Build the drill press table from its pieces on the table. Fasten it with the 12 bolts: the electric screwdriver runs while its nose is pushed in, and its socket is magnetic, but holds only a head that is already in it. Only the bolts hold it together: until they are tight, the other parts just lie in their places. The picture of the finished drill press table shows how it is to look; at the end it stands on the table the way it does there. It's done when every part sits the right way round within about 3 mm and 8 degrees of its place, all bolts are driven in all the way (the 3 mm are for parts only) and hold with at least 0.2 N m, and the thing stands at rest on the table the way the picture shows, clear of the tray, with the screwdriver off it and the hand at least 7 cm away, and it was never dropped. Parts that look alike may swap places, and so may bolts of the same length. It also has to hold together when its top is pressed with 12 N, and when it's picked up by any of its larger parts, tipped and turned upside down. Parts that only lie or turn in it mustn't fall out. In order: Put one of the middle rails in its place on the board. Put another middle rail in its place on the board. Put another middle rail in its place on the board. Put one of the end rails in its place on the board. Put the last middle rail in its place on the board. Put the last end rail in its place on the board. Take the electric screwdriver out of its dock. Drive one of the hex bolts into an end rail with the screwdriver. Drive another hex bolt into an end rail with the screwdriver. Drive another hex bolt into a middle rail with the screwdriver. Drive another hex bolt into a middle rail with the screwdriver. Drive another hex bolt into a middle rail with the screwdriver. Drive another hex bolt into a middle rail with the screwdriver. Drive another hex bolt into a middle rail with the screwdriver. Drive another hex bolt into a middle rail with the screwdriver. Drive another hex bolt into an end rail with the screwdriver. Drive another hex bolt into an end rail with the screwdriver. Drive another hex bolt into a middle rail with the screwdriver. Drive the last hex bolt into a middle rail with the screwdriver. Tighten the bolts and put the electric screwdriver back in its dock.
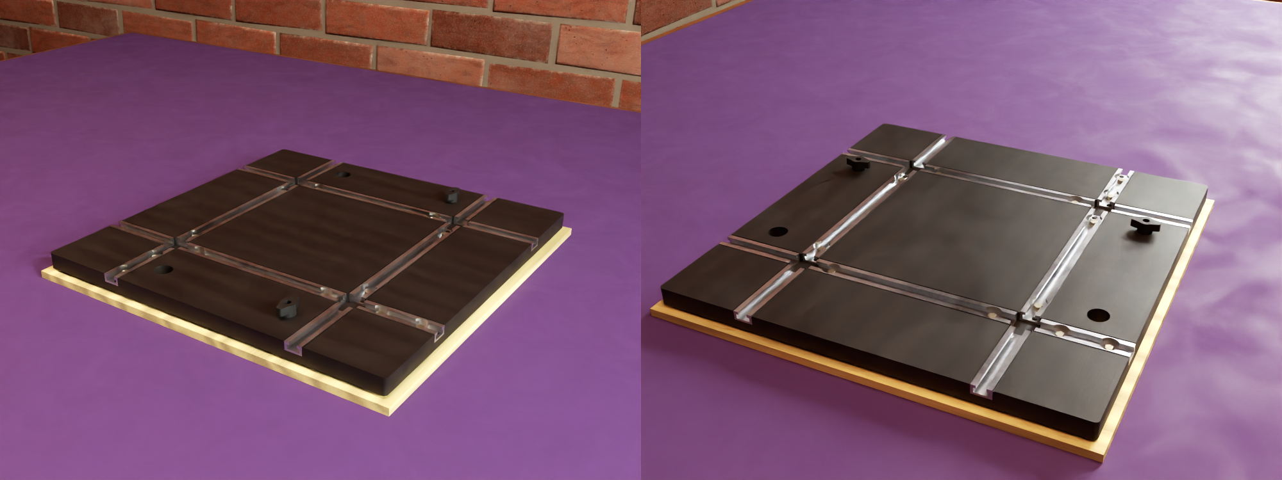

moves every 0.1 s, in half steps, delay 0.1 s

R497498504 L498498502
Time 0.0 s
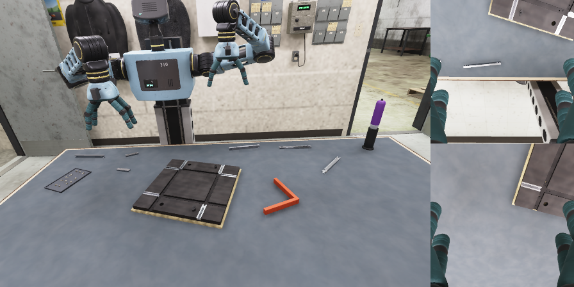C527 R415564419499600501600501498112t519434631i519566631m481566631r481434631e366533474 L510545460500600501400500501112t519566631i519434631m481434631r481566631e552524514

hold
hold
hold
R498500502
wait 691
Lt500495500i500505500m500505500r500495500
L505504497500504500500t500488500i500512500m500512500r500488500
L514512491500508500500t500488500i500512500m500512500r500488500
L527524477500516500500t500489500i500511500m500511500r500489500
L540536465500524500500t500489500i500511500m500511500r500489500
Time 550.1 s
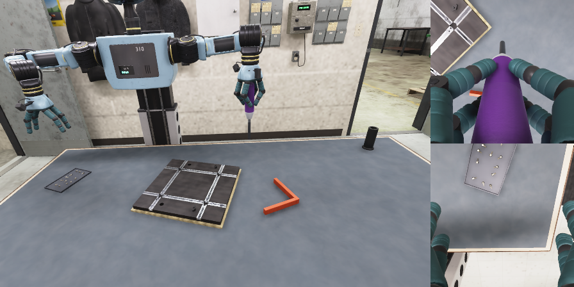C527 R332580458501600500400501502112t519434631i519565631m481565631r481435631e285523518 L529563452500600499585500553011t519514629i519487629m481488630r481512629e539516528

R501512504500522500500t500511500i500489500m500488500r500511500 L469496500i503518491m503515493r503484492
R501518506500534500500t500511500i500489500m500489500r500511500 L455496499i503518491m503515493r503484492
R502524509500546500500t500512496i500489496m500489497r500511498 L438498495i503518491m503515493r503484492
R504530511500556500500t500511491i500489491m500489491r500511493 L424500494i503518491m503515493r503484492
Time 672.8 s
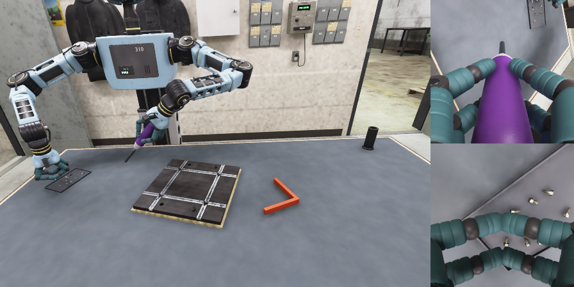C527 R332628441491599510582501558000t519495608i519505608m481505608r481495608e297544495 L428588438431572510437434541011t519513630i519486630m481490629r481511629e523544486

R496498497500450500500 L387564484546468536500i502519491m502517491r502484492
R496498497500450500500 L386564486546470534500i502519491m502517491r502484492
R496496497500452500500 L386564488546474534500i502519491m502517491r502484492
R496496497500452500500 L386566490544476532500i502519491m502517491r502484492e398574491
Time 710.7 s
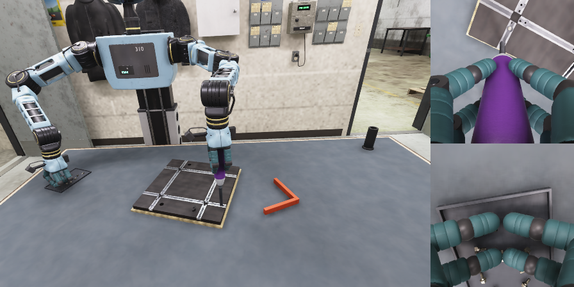C527 R335637438494599489414501551001t519491608i519508607m481508607r481492608e296543495 L499592392500600500483500599011t519513630i519487629m481491629r481510629e509532468

Rm500498500 L501502504i503521489m503515492r503487494
Rt500501500i500499500r500502500 L500502502i503521489m503515492r503487494
L499502504i503521489m503515492r503487494
Rt500501500i500499500 L499500504i503521489m503515492r503487494
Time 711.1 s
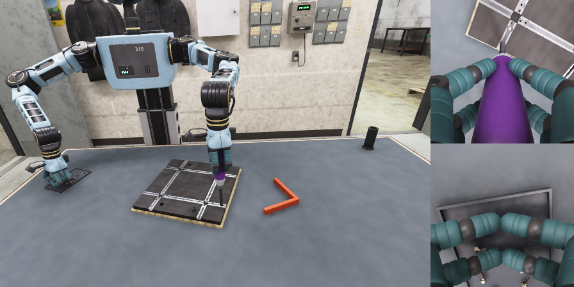C527 R335636438494599489414501551000t519492607i519507607m481506607r481493607e296543495 L499593392500600500483500599011t519513630i519487629m481491629r481510629e509532468

Rt500501500i500498500m500498499r500502499 Lt498486494i503521490m503515493r503487495
Li503521490m503515493r503487495
L500500502i503521489m503515492r503487494
Rt500502499 Li503521489m503515492r503487494
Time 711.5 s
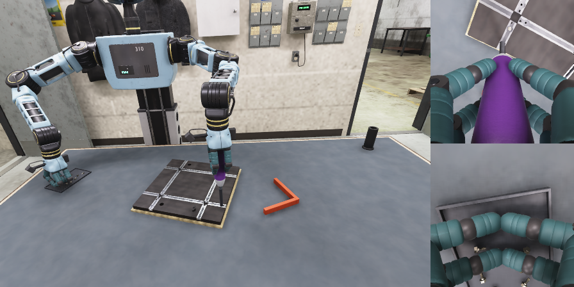C527 R335636438494599489414501551000t519492608i519506607m481506607r481494607e296543495 L499593392500600500483500599011t519513630i519487629m481491629r481510629e509532468

Li503521489m503515492r503488494
Li503521489m503515492r503488494
Ri500498499r500502499 Li503521489m503515492r503488494
Li503521489m503515492r503488494
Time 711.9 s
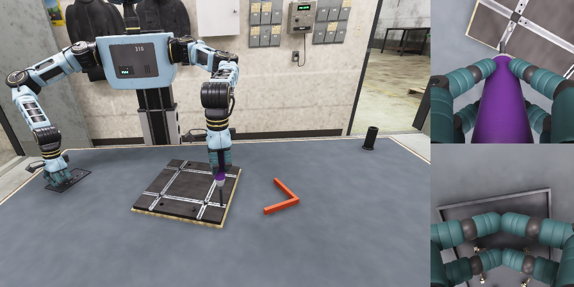C527 R335636438494599489414501551000t519493608i519506608m481506607r481494607e297543495 L499593392500600500483500599011t519513630i519487629m481491629r481510629e508532468

Li503521489m503515492r503488494
Rm500498499 Li503521489m503515492r503488494
Li503521489m503515492r503488494
Li503521489m503515492r503488494
Li503521489m503515492r503488494
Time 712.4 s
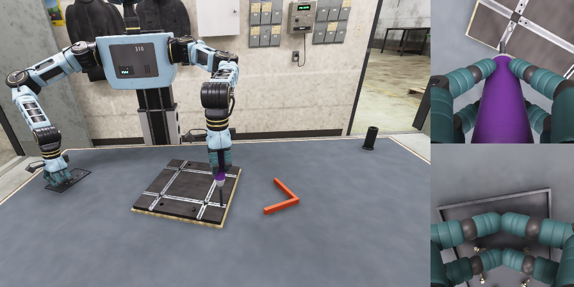C527 R335636438494599489414501551000t519493608i519506608m481505607r481495607e297543495 L499593392500600500483500599011t519513630i519487629m481491629r481510629e508532468

Li503521490m503515493r503488495
Li503521490m503515493r503488495
Li503521489m503515492r503488494
Li503521489m503515492r503487494
Li503521489m503515492r503487494
Li503521489m503515492r503488494
Li503521489m503515492r503488494
Li503521490m503515493r503488495
Li503521490m503515493r503488495
Li503521490m503515493r503488495
Li503521489m503515492r503487494
Li503521489m503515492r503487494
Li503521489m503515492r503488494
Li503521489m503515492r503488494
Li503521489m503515492r503488494
Li503521490m503515493r503488495
Li503521490m503515493r503488495
Li503521490m503515493r503488495
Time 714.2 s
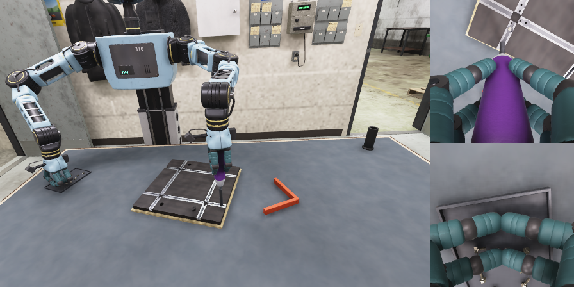C527 R335636438494599489414501551000t519493608i519506608m481505607r481495607e297543495 L499593392500600500483500599011t519513630i519487629m481491629r481510629e508532468

Li503521489m503515492r503488494
Li503521489m503515492r503488494
Li503521489m503515492r503488494
Li503521490m503515493r503488495
Li503521490m503515493r503488495
Li503521489m503515492r503488494
Li503521489m503515492r503488494
Li503521489m503515492r503488494
Li503521490m503515493r503488495
Li503521490m503515493r503488495
Li503521490m503515493r503488495
Li503521489m503515492r503488494
Li503521489m503515492r503488494
Rt500504498i500495497m500495497r500505497 L499502504i503521489m503515492r503488494
Rt500506496i500491494m500492494r500508494 L499504504i503521490m503515493r503488495
Ri500491493m500491493r500509493 L500508502i503521490m503514493r503488495
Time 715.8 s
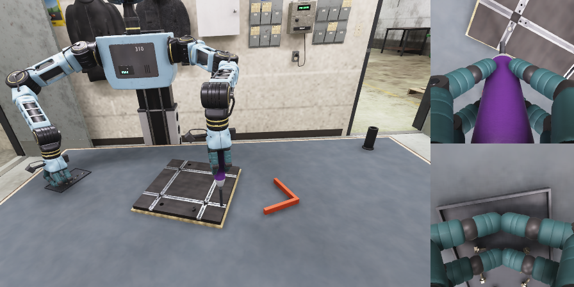C527 R335636438494599489414501551000t519494608i519505607m481505607r481495608e297543495 L499594392500600500483500599011t519513630i519487629m481491629r481510629e508532468

Rt500506496i500491493m500490493r500510493 L502510502i503521490m503514493r503488495
L502510502i503521489m503514492r503488494
L502510502i503521489m503514492r503488494
L500510502i503521490m503514493r503488495
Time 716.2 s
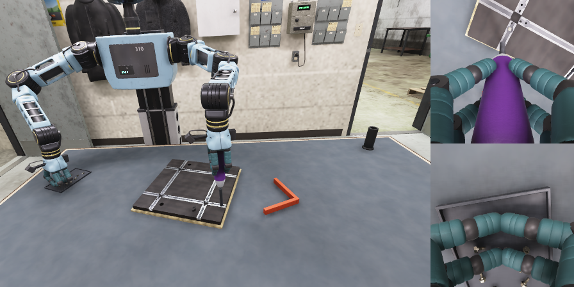C527 R335636438494599488414501551000t519494608i519505607m481505608r481495608e297543495 L499594392500600500483500599010t519513630i519487629m481491629r481510629e508533468

Li503520489m503514493r503488495
Li503520489m503514493r503488495
L502508502i503520489m503514493r503488495
Lt499486493i503520489m503514493r503488495
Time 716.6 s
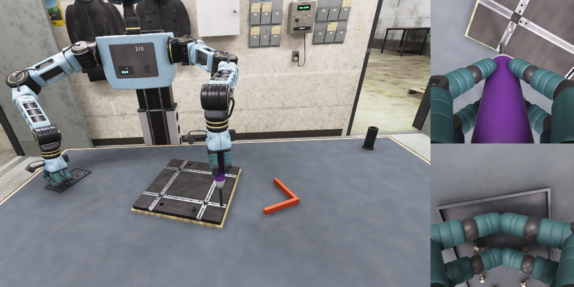C527 R335636438494599489414501551000t519494608i519505607m481505608r481495608e297543495 L499595392500600500483500599010t519513630i519487629m481491629r481510629e508533468

L502508502i503520489m503514493r503488495
R500498500 Li503521490m503514493r503488495
R500494500 Li503521490m503514493r503488495
R500488500 Li503521490m503514493r503488495
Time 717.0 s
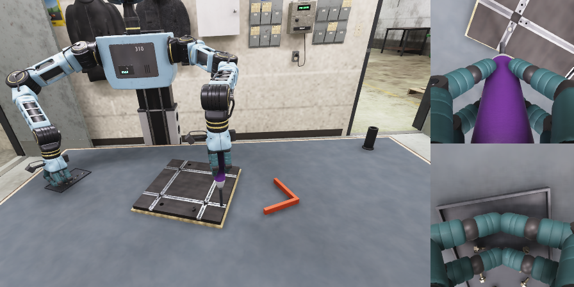C527 R334636438494599489414501551000t519494608i519505607m481505608r481495608e297543495 L499595392500600500483500599010t519513629i519487629m481491629r481510629e508533468

R502482500r500510492 L502508502i503521490m503514493r503488495
R502476500 Li503521490m503514493r503488495
R502472502 Li503521490m503514493r503488495
R502470502 Li503521490m503514493r503488495
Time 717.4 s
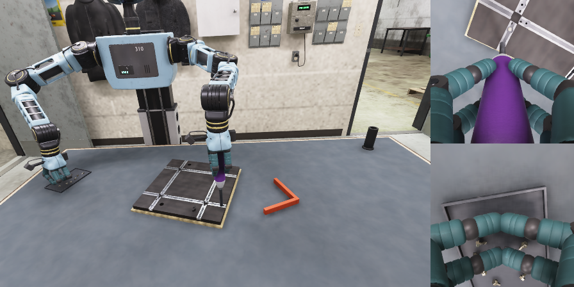C527 R335633438494599488414501551000t519494608i519505607m481505608r481495608e296542495 L499595392500600500483500599010t519513629i519487629m481491629r481510629e508533468

R502474502 L499508504i503521490m503514493r503488495
R502480502 Li503521490m503514493r503488495
R502488500 Li503521490m503514493r503488495
L502506502500500500500i503521489m503514493r503488495
